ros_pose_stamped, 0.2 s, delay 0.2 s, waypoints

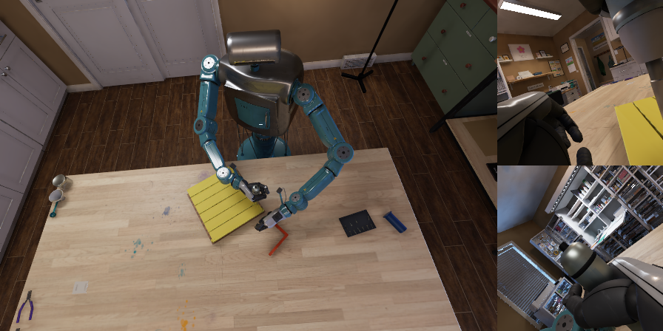R 518 267 230, -55 84 3, 84 55 -1, 0, tips 36 63 103, 20 36 69, 6 36 68. L 645 263 75, 34 -53 -78, -87 13 -47, 3, tips 18 -34 107, 18 -60 107, 6 -44 74. Base. Camera 850 386 1157, -38 -25 -89, -44 90 -6
right_pose: {position: {x: 0.5183, y: 0.2668, z: 0.2304}, orientation: {x: -0.336, y: -0.612, z: -0.337, w: 0.632}}
right_gripper: {position: 0.0000}
right_thumb: {thumb_x: 0.0355, thumb_y: 0.0633, thumb_z: 0.1029}
right_index: {index_x: 0.0199, index_y: 0.0365, index_z: 0.0692}
right_middle: {middle_x: 0.0059, middle_y: 0.0359, middle_z: 0.0684}
left_pose: {position: {x: 0.6446, y: 0.2627, z: 0.0746}, orientation: {x: 0.567, y: -0.752, z: 0.334, w: 0.025}}
left_gripper: {position: 0.0029}
left_thumb: {thumb_x: 0.0178, thumb_y: -0.0338, thumb_z: 0.1067}
left_index: {index_x: 0.0182, index_y: -0.0599, index_z: 0.1074}
left_middle: {middle_x: 0.0058, middle_y: -0.0436, middle_z: 0.0740}
base: {forward: 0.0000, left: 0.0000, turn_left: 0.000}

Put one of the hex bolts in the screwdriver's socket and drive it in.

right_pose: {position: {x: 0.5171, y: 0.2668, z: 0.2245}, orientation: {x: -0.334, y: -0.615, z: -0.336, w: 0.631}}
right_thumb: {thumb_x: 0.0347, thumb_y: 0.0647, thumb_z: 0.1020}
right_index: {index_x: 0.0218, index_y: 0.0446, index_z: 0.0564}
right_middle: {middle_x: 0.0059, middle_y: 0.0459, middle_z: 0.0574}
left_pose: {position: {x: 0.6443, y: 0.2627, z: 0.0749}, orientation: {x: 0.568, y: -0.751, z: 0.336, w: 0.026}}
left_thumb: {thumb_x: 0.0179, thumb_y: -0.0335, thumb_z: 0.1067}
left_index: {index_x: 0.0182, index_y: -0.0592, index_z: 0.1074}
left_middle: {middle_x: 0.0057, middle_y: -0.0436, middle_z: 0.0742}
base: {forward: -0.0003, left: 0.0005, turn_left: 0.000}
